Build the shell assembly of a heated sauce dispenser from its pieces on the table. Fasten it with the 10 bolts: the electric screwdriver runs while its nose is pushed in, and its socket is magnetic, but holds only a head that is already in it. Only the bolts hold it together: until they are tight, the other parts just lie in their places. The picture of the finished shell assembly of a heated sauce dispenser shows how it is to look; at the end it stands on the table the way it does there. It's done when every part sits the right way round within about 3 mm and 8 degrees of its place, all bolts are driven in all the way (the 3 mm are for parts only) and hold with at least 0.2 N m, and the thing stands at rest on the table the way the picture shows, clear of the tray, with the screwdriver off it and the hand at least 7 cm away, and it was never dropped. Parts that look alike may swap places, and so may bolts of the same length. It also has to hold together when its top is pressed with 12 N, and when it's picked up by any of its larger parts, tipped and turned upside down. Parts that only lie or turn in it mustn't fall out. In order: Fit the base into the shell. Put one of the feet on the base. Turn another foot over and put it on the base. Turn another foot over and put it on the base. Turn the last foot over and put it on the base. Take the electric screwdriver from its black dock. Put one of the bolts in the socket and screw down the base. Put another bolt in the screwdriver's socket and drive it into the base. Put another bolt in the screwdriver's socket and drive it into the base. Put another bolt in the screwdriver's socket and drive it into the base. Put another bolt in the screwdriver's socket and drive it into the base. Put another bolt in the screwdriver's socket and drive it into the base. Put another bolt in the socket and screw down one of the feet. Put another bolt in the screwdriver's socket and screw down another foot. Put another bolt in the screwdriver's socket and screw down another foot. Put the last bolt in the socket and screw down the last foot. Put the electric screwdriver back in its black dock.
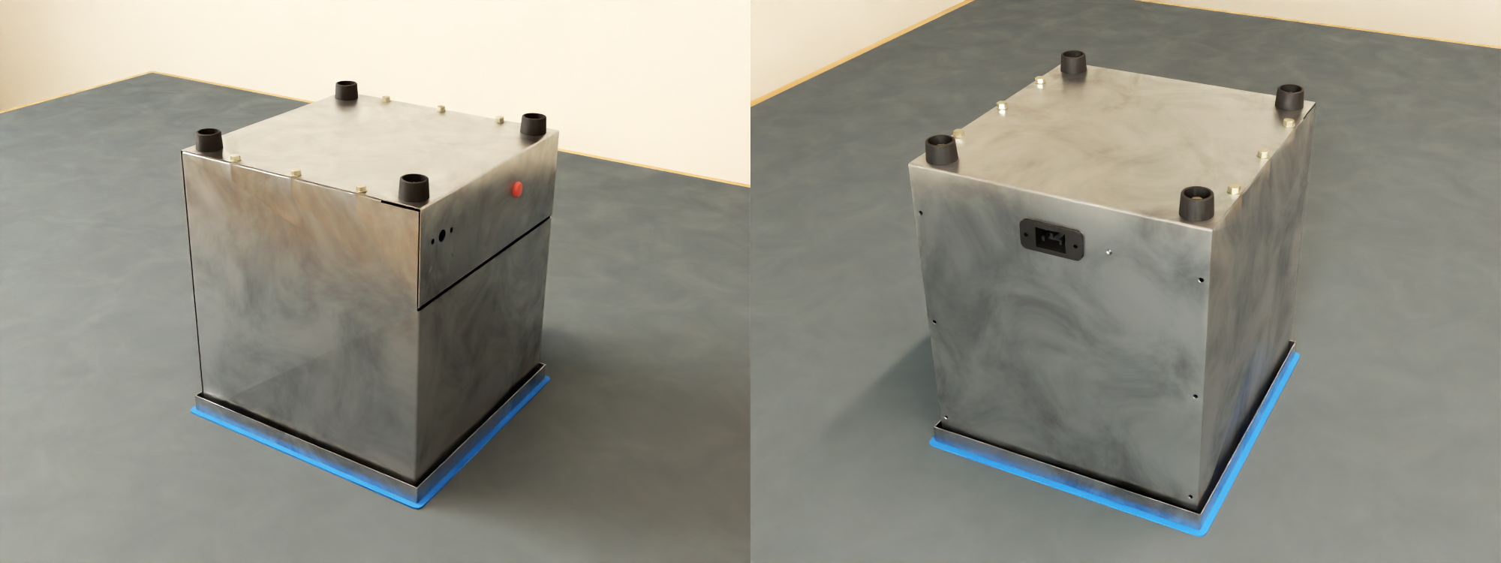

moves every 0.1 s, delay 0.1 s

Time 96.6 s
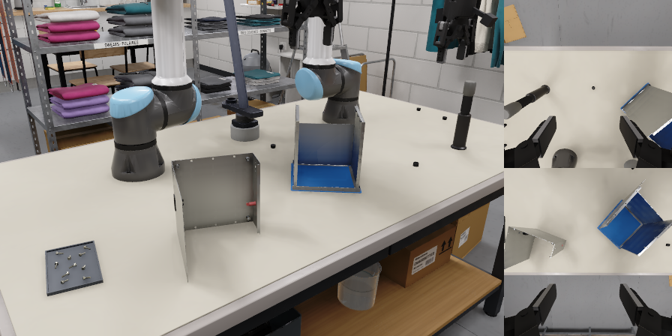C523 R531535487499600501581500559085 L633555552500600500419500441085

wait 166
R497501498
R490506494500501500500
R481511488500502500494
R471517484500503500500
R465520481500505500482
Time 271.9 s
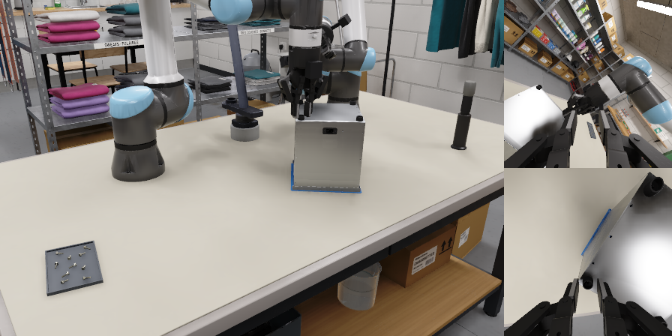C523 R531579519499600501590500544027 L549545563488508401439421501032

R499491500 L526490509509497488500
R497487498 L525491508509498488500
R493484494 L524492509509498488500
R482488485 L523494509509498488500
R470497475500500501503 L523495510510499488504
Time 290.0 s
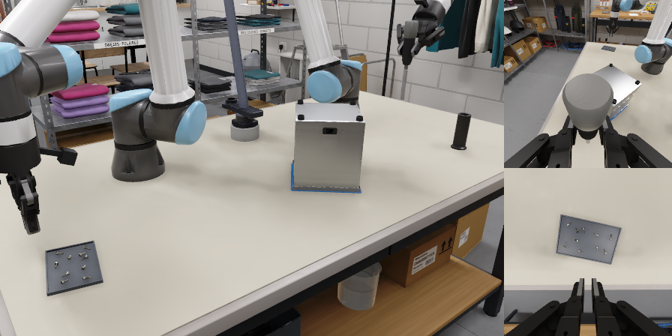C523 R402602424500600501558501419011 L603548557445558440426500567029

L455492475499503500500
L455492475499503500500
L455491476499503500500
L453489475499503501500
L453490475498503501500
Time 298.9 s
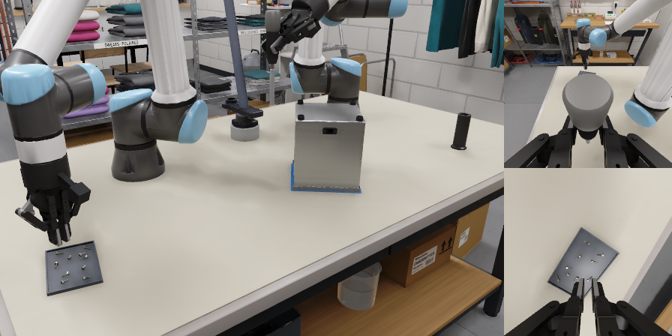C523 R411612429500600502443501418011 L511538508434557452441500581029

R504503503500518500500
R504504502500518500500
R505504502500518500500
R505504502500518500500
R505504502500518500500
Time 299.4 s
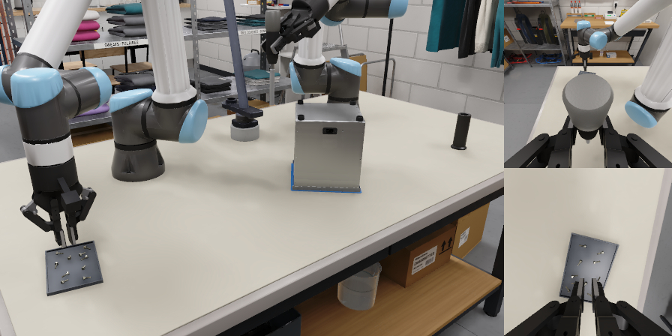C523 R414614430500600501419501442011 L511538508434557452441500581029

R505505502500518500500
R504506502500518500500
R504507502500518500500
R505507502500517500500
R506509502500514500500
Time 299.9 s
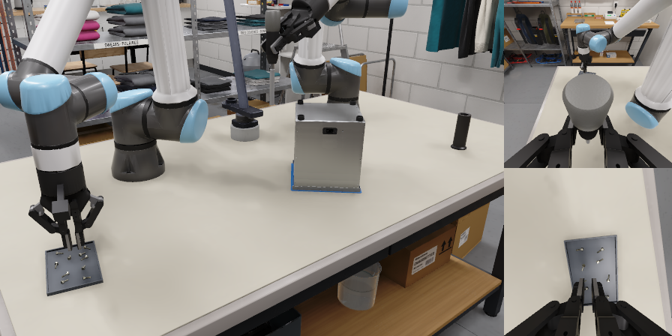C523 R416617431500600501404500473011 L511538508434557452441500581029

R506512503500510500500
R504514502500505500500
R502514501
R501509501
hold
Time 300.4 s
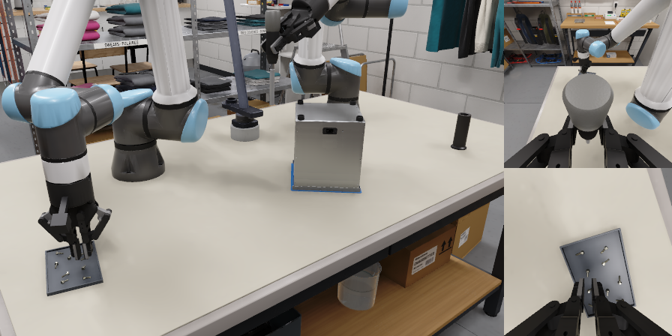C523 R419623432500600502401500488011 L511538508434557452441500581029

hold
hold
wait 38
R500502501
R499505501
R499506501
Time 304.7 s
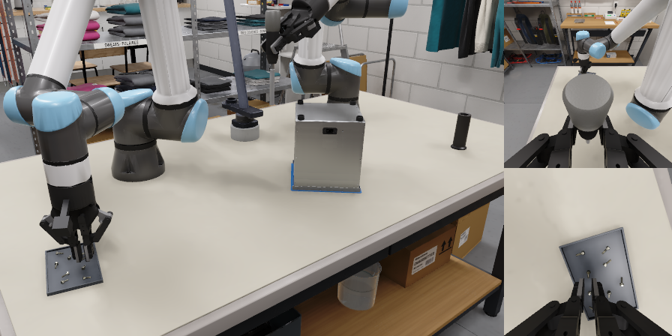C523 R419624432500600501401500488011 L511538508434557452441500581029

R500504500
R500503499
hold
R499502500
hold
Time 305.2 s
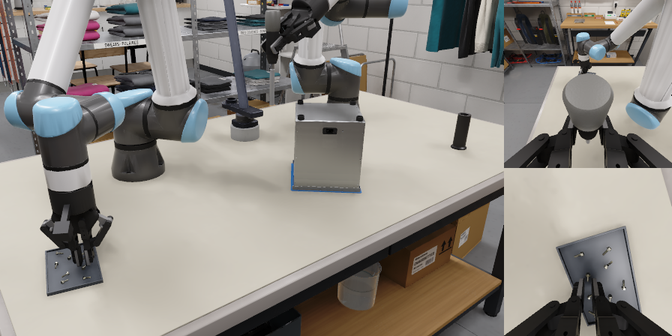C523 R419626432500600502401500488011 L511538508434557452441500581029

R500501501
hold
R501500500
hold
R500501500
hold
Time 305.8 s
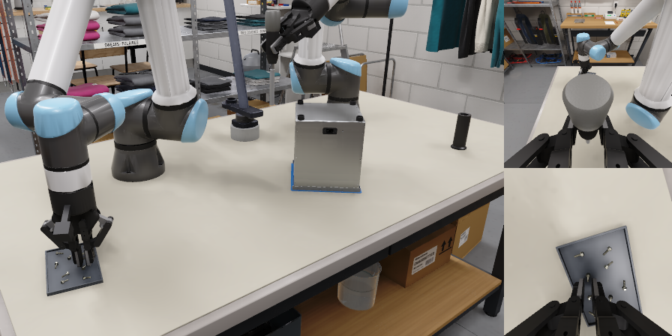C523 R419627433500600501401500488011 L511538508434557452441500581029

R500501500
R500501500
hold
R500501501
R500501501
R500501500
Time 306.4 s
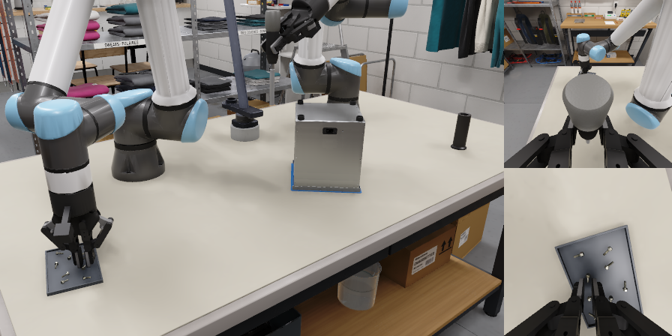C523 R419627433500600501401500488011 L511538508434557452441500581029

R500501500500500500497
R500500500500500500508
hold
hold
hold
hold
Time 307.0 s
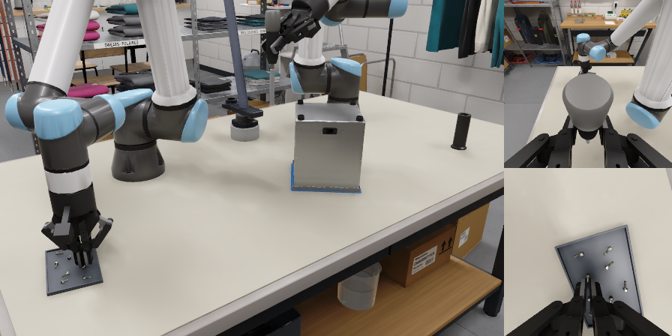C523 R419627433500600501401500488005 L511538508434557452441500581029

hold
hold
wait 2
R500499500
R500498500
hold
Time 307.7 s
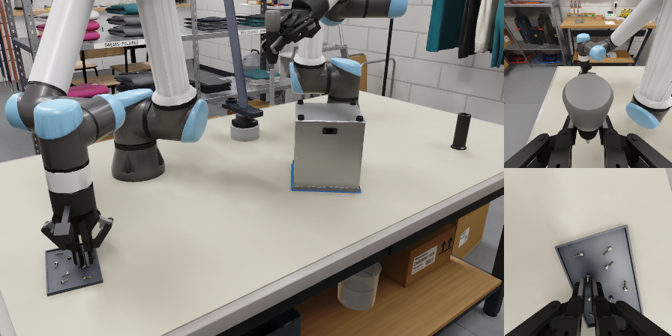C523 R419627433500600501401500488009 L511538508434557452441500581029

hold
R499500500500500500503
R499500500500500500503
R500500500500500500503
R501500499500500500496
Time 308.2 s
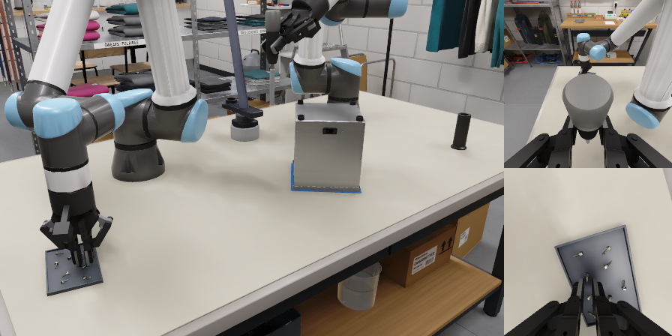C523 R418627433500600501401500488012 L511538508434557452441500581029

hold
R501500498
R501501498
R500501499
R500501499
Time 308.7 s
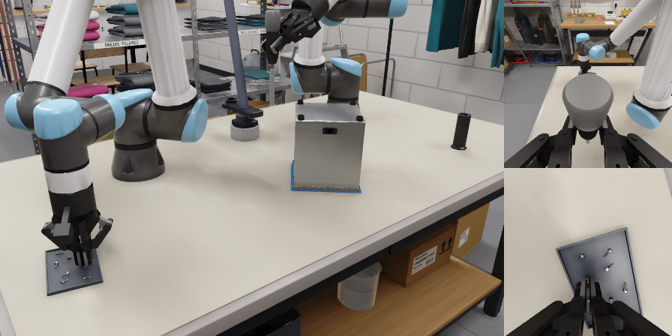C523 R419627432500600502401500488005 L511538508434557452441500581029

hold
hold
hold
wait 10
R500500500500500500495
hold
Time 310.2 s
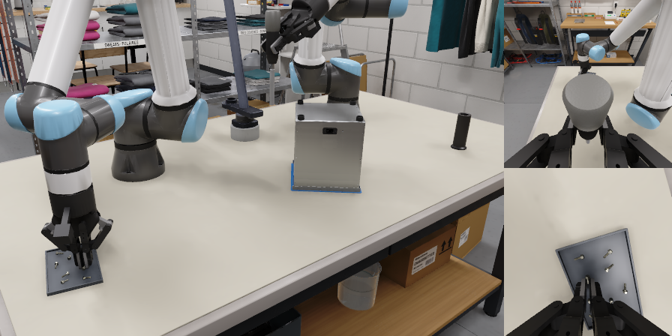C523 R419627432500600501401500488005 L511538508434557452441500581029

hold
hold
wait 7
R499500500
R499499500
R500498500
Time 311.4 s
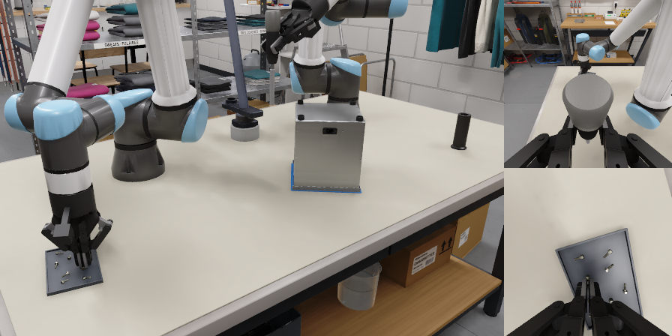C523 R419627432500600501401500488002 L511538508434557452441500581029

R500495500
R501486501
R503477502500499499500
R510475506503493498500
R517479512506487497500
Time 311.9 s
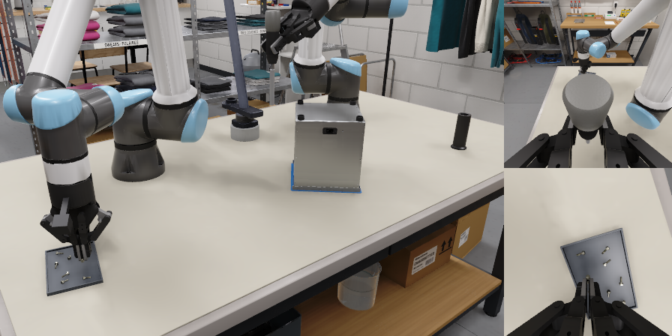C523 R419621432500600501401500488002 L511538508434557452441500581029

R520482514507484497500
R521486514507483496500
R520489514507483496500
R519490513506483496500
R519493513507483495500
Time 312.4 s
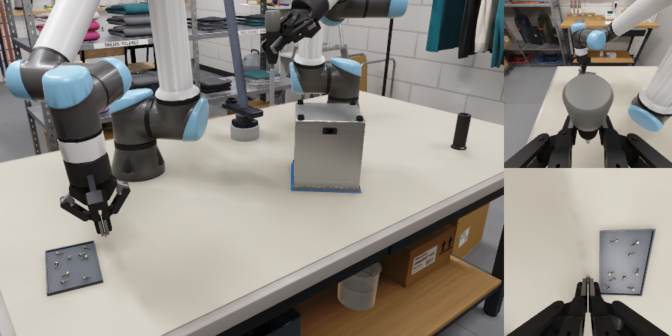C523 R429612439504599512408509461002 L511538508434557452441500581029

R519495512507483495500
R518494511507483494500
R517494511507484494500
R516494511506484494500
R515495510506484494500
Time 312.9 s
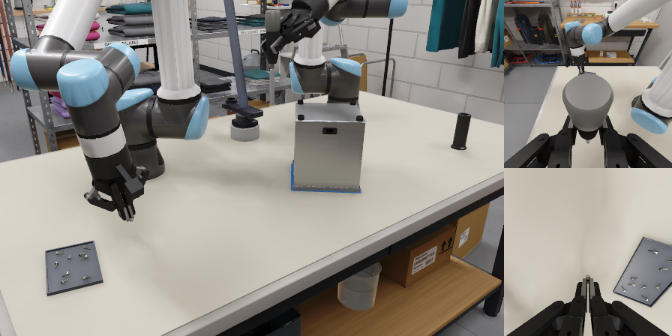C523 R439608446508596526427523436002 L511538508434557452441500581029

R515495510507483494500
R514495510507484494500
R514494510506484494500
R514493510506484493500
R515494510507484493500
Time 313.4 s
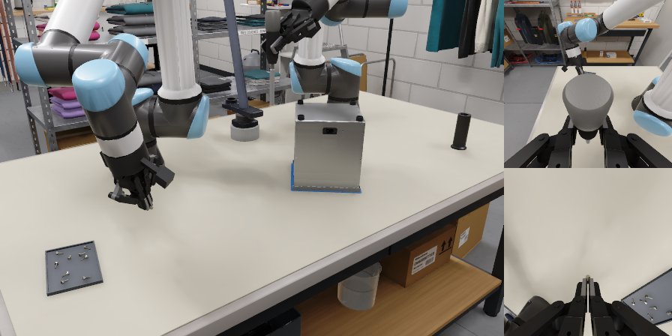C523 R447605451508592538452537420002 L511538508434557452441500581029

R515495509507485493500
R515495509507484493500
R514494509507485492500
R514494510507485492500
R514494511507485492500
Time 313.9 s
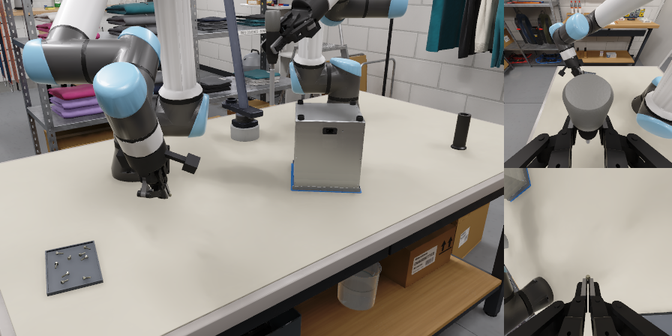C523 R455602456507586551483552416002 L511538508434557452441500581029

R514494511507485492500
R514494510507486492500
R514495510508485491500
R515495509508485491500
R515496510508486491500
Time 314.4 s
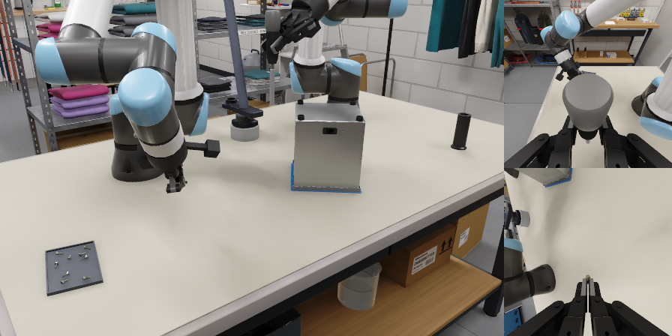C523 R463599462504577563516562423002 L511538508434557452441500581029

R514496510508487491500
R514495510508487491500
R514494510509487491500
R514494510509486490500
R514495509509487490500
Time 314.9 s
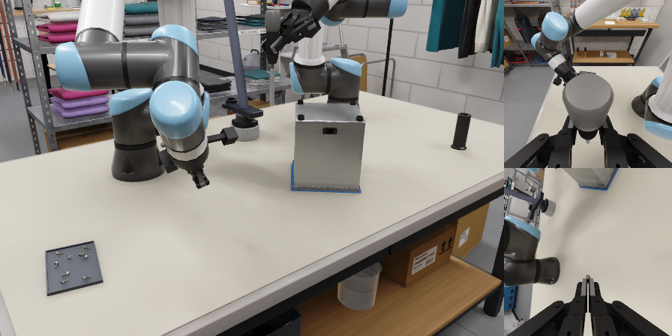C523 R471596467498567574545567441002 L511538508434557452441500581029

R515494510509487490500
R516494511510488490500
R516493511510488490500
R515494511510488490500
R514493511510489489500
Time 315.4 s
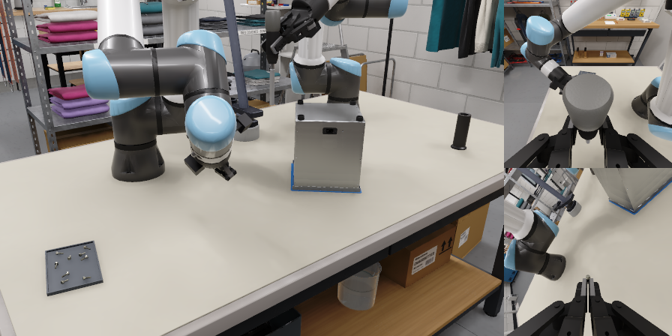C523 R479592473491555583569564466002 L511538508434557452441500581029

R514493511511489489500
R515493511511490490500
R516494511511490490500
R517494512511490489500
R518493512511490489500
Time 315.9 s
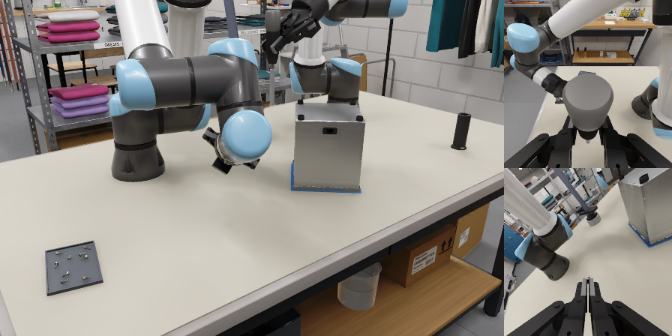C523 R487589478483541589585552492002 L511538508434557452441500581029

R519492512512491489500
R519492513513491489500
R520492513513491489500
R521492512512492490500
R522492513513493490500
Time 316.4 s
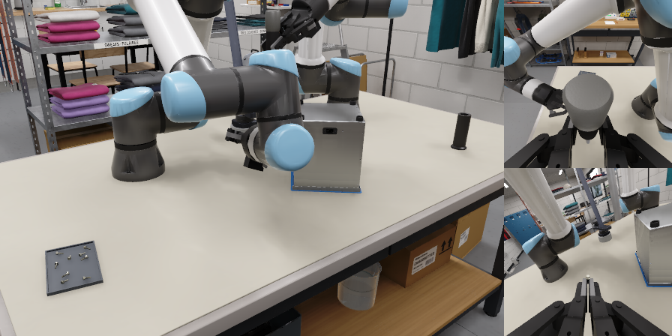C523 R498584485474526593593531518002 L511538508434557452441500581029

R522491516514493490500
R523490520514494490500
R524489523513495490500
R519491527510496493500
R512493530507498496500
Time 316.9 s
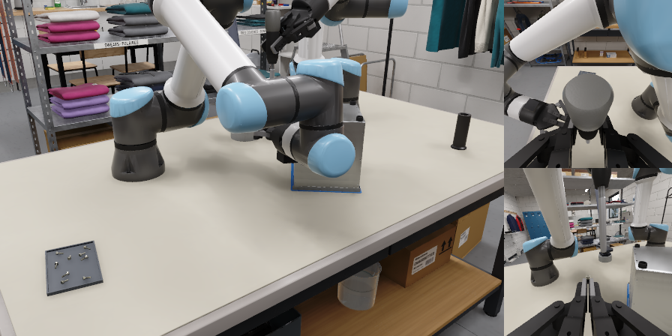C523 R511579494465510593594506534002 L511538508434557452441500581029

R504497526
R498500519501500499500
R497500509
R499500503
hold
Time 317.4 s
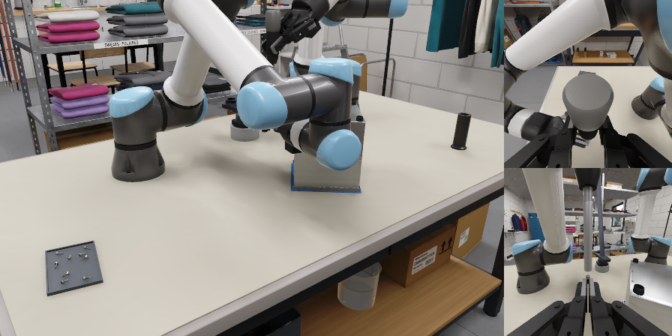C523 R513577506464505593593500537002 L511538508434557452441500581029

hold
hold
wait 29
L500501501
L500503501
L500504501
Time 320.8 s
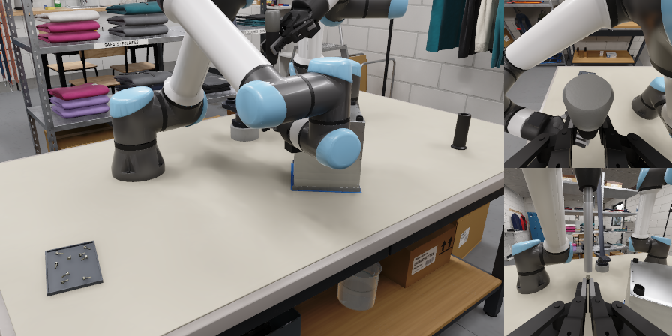C523 R513577506464506593593500536002 L511538508434557452441500581029

L500504501
L500503501
L500502500
L501502499
L501502499
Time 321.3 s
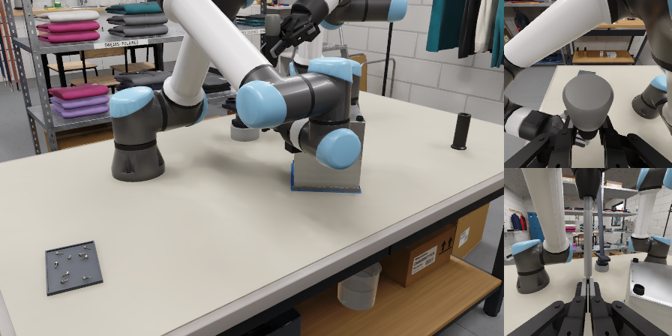C523 R513578506464506593593500536002 L511540508434557452441500581029

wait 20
L500502500
L500503501
L500504501
L500504501
L499505500
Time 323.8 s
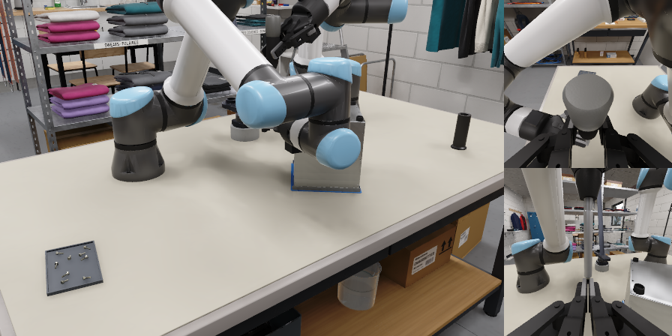C523 R513578506464506593593500536002 L511541508434557451441501581029

hold
hold
hold
hold
L500500500
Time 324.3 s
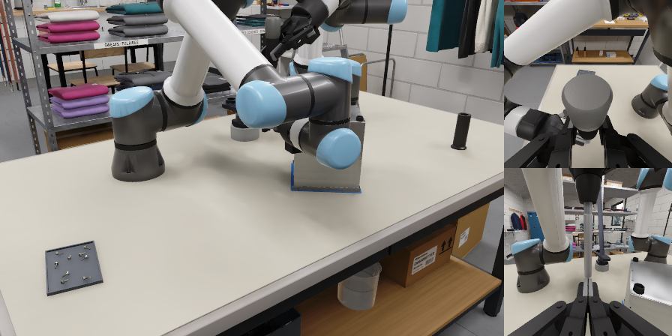C523 R513578506464506593593500536000 L511542508434557452441499581029

L500499500
hold
hold
hold
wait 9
R500499500500500500514
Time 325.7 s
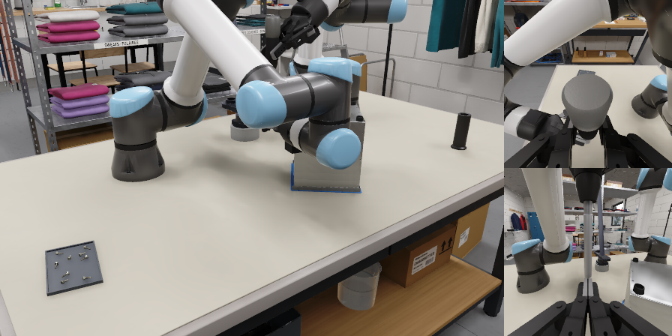C523 R513578506464506593593500536000 L511541509434557452441500581029

R500499500500500500504 L500500499
L500499500
L500497500
L500497500
hold
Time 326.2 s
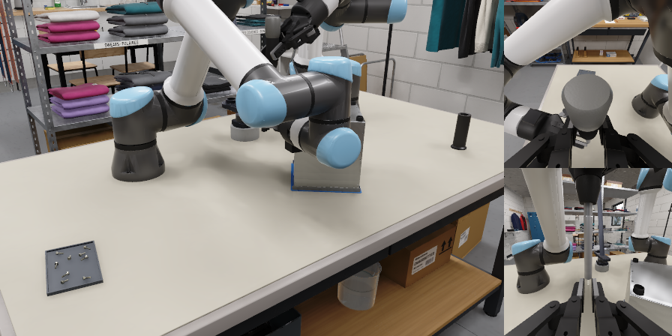C523 R513577506464506593593500536010 L511541508434557452441500581029

R500501498 L501496501
R499503489499501501500 L504490503
R496506479497502503500 L511484506
R485510474492504506500 L526487511
R475512475488505508500 L540494517
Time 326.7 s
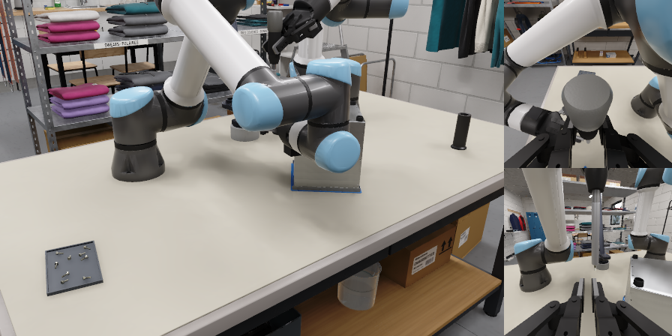C523 R512579501465507593594503535010 L513537510434557451441500581029

R471512479487507509500 L545500521
R471511483487508510500 L546504522
R473509484486508510500 L547505521
R475508485486508510500 L547504520
R477508486487509510500 L545503519
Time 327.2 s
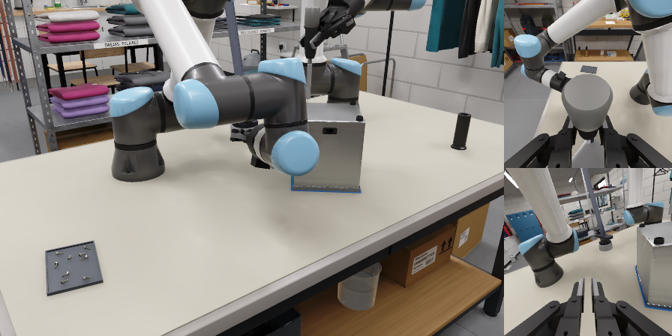C523 R498585490475523594595526519010 L537537520434557451441500581029

R479508488488509510500 L544503519
R480508488488509511500 L544504519
R481508488488510511500 L542505518
R481507489488510510500 L536507516
R482505490489510510500 L529508513
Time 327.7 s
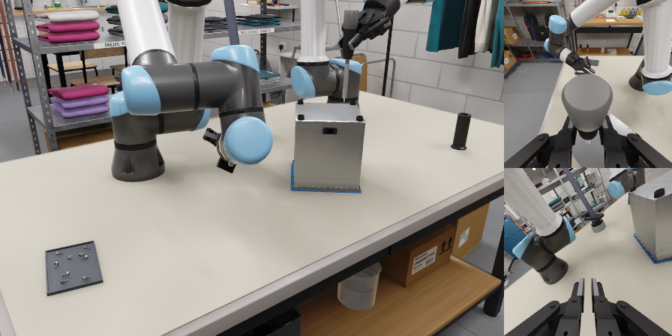C523 R486589484485539591588546495010 L560539530434557451441500581029

R482505490489511510500 L519510509
R482506490490511510500 L509510504
R483506491490511510500 L503506501
R483506491490512510500
R484506491491512510500
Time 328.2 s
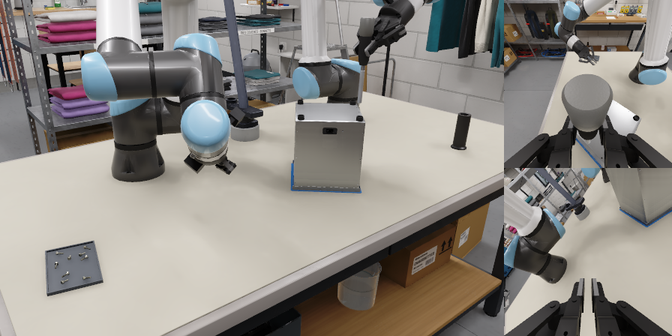C523 R476593479494553584574559468010 L569544534434557452441500581029

R484507491491512510500 L500500500
R485507490491513510500
R485505490491513510500
R485505491492513509500
R484505491492513509500
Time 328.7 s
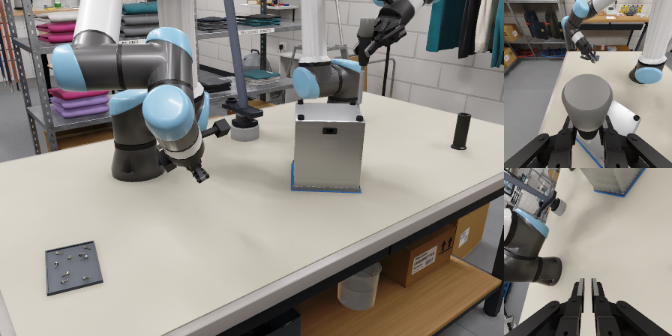C523 R467596474502566575551564443010 L569544534434557452441500581029

R484506491492513509500
R485505491492514509500
R485506491492514509500
R484506490492514509500
R483506490493515509500
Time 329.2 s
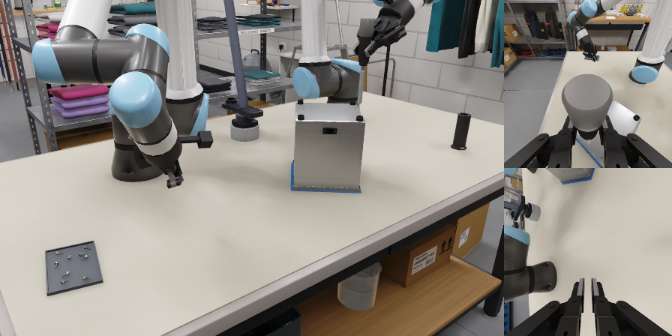C523 R459599469508576564523561424010 L569544534434557452441500581029

R483507491493515509500
R484507491493515508500
R485506491493515508500
R485505491493515508500
R485505491494515508500
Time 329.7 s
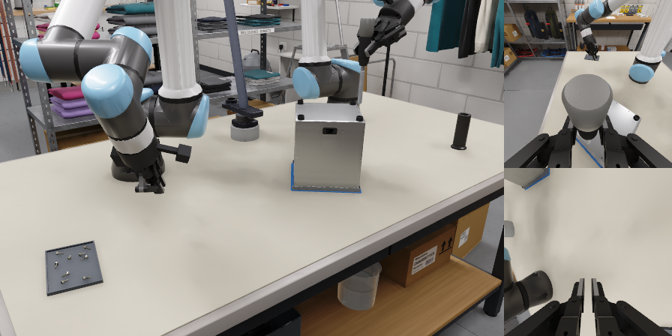C523 R450603464512585552491553415010 L569544534434557452441500581029

R485505491494515507500
R484505491494515507500
R484505491494516508500
R484505491494516507500
R483505490493516507500
